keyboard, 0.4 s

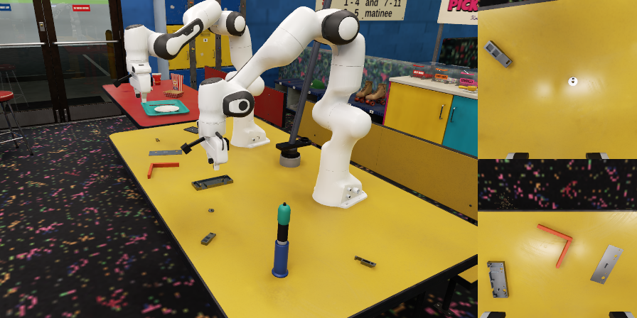R -409 361 1531, 0 100 0, -48 0 88, 80. L -81 499 1157, 1 100 0, -37 0 93, 44. Camera 711, 0 39 92, 100 -1 0

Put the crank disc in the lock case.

L> a8 f82 w15 e4
